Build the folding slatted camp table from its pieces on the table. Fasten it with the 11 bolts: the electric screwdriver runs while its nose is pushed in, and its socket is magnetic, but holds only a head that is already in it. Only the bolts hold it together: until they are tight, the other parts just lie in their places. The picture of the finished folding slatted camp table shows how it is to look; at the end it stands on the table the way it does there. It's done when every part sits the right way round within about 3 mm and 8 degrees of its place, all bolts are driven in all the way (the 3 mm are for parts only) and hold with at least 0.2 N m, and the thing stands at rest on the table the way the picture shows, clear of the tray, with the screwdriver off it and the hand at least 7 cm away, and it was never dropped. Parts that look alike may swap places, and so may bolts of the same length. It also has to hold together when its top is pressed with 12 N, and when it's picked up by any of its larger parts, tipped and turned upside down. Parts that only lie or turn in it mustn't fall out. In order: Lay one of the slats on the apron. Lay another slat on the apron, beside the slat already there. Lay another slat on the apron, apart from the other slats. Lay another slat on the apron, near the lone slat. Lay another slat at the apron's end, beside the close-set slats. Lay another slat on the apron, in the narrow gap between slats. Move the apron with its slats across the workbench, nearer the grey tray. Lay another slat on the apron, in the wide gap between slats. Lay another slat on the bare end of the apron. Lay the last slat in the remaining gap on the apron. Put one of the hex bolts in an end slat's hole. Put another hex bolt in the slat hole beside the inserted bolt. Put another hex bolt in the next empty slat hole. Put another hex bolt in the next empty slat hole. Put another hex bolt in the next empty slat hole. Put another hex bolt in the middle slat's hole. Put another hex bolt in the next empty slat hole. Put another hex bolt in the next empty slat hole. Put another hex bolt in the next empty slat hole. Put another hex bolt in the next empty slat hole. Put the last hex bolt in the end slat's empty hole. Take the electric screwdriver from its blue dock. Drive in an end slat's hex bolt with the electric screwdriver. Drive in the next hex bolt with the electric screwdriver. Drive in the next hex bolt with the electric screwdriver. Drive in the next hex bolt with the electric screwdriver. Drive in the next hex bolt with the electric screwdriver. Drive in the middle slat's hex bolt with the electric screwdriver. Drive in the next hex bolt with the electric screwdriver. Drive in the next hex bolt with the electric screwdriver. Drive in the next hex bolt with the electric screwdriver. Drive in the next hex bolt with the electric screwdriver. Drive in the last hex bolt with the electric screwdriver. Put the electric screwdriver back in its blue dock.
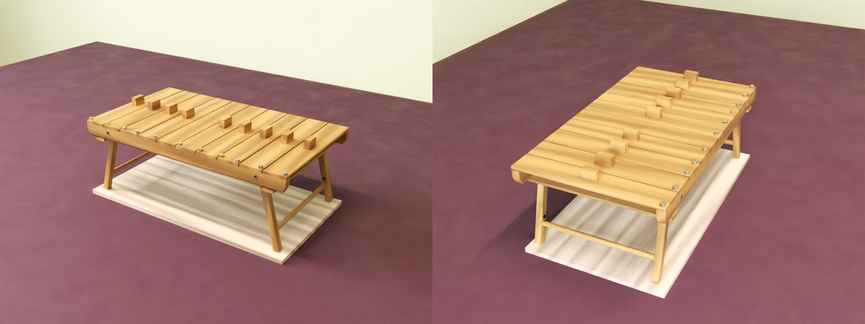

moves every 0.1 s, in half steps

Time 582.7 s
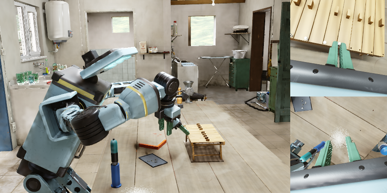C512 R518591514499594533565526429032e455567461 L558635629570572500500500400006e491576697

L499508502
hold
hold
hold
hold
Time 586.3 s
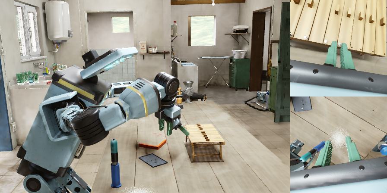C512 R518591514499594533565526429032e455567461 L557636629569572500500500400010e491576697

hold
hold
hold
hold
hold
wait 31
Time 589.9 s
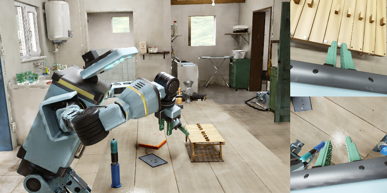C512 R518591514499594533565526429032e455567461 L557636629569572500500500400010e491576697

L500496500
L500486500
L500468500
L500444500
L495436497506508501500e496458503
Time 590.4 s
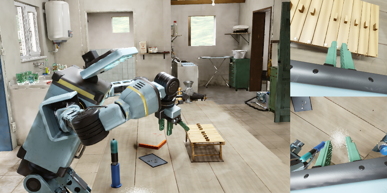C512 R518591514499594533565526429032e455567461 L557627629569572500499501400010e490573698

Re500500500 L482460491523524502500
L471486486536536504500
L472494484541542502500
L468510484542544505500
L470498483540544504500
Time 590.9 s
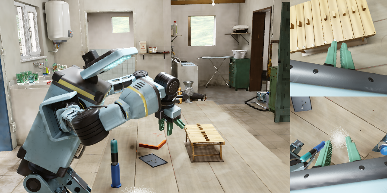C512 R518591514499594533565526429032e455567461 L550623625568574501464534413010e490562695

L470498483540544504500
L470500483542546505500
L468502483540546504500
L469500485540544504500
L469500485540544504500e500466478
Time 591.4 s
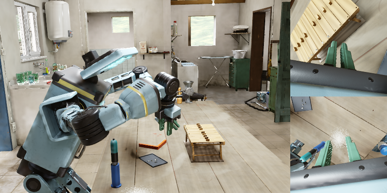C512 R518591514499594533565526429032e455567461 L541623621566575501433559455010e491555691

L467500486539546506500
L465502485539546506500
L468504484539546506500
L469510485538546505500e500474471
L470516483538546505500
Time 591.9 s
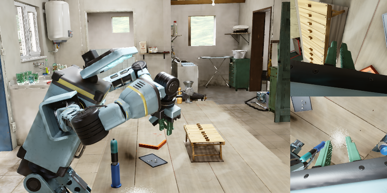C512 R518591514499594533565526429032e455567461 L532625616563577502423563512010e490547684

L468524483538548505500
L469534485538548505500
L469538485538546505500
L468544483538546505500e508494451
L468546483538548505500
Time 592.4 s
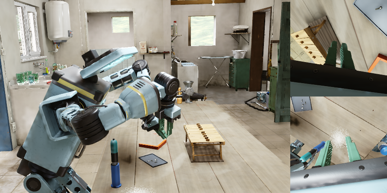C512 R518591514499594533565526429032e455567461 L524635612561579502439545565010e492545674

L467544486538548505500
L466544488536548504500
L467546486535548506500e513526469
L468546484535548506500
L470542483533546505500
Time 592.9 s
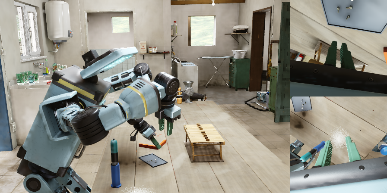C512 R518591514499594533565526429032e455567461 L514648608559581502476515596010e495549662

L474536485530540503500
L483526490521528503500
L490514493512516503500
L495506497506508501500
hold
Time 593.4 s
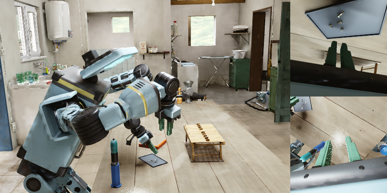C512 R518591514499594533565526429032e455567461 L511652606558581503496500600010e495550654

hold
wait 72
L500504500
L500514500
L499524502
L499532502
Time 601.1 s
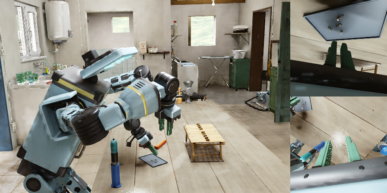C512 R518591514499594533565526429032e455567461 L511655606558582503495500600010e496553653

L499534502e512542508
L499526502e512542517
L500518500
L501514498
L498512499
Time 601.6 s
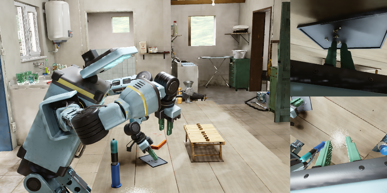C512 R518591514499594533565526429032e455567461 L511662606558582503495500600010e498561654

L500504500
hold
L500502500499500502490
hold
hold
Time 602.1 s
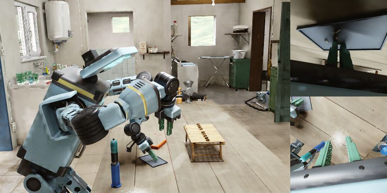C512 R518591514499594533565526429032e455567461 L511663606557582503495500600006e498561654

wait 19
L500498500
L500486500500498500500
L503470499498496499500
L508452502492488498500
L513442504483476498500
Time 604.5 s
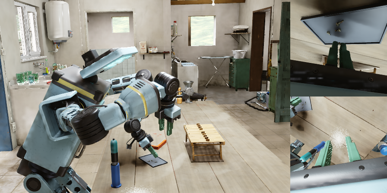C512 R518591514499594533565526429032e455567461 L511658606558582503493502600006e497557657

L521442508473464496500
L528446511467456495500
L530450512465452494500
L532450511465452494500
L531452508464452496500
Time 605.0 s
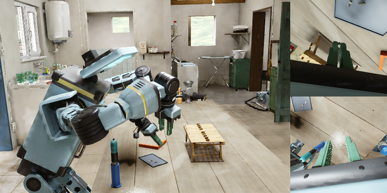C512 R518591514499594533565526429032e455567461 L519641609560580502453532582006e496554671

L531452508464452496500e491494538
L529452509463452493500
L529454509463454493500
L531458510462454495500
L530466512462454495500
